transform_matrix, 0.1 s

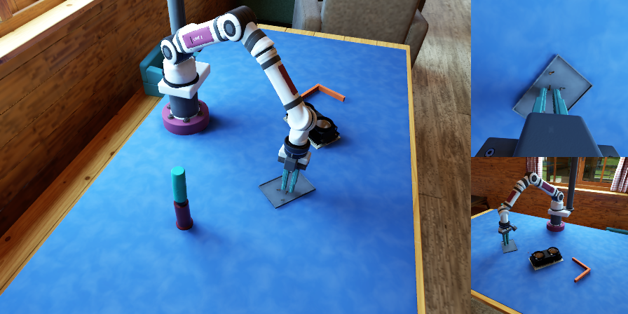R 429 -218 25, -2 -8 -100, -99 13 1, 12. Camera 486 -901 814, -22 67 -71, 95 31 0
matrix: -0.130 -0.991 -0.017 0.429 -0.988 0.131 -0.083 -0.218 0.085 0.006 -0.996 0.025; gripper: 0.012

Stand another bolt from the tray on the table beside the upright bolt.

matrix: -0.128 -0.992 -0.015 0.429 -0.988 0.129 -0.084 -0.218 0.085 0.005 -0.996 0.022
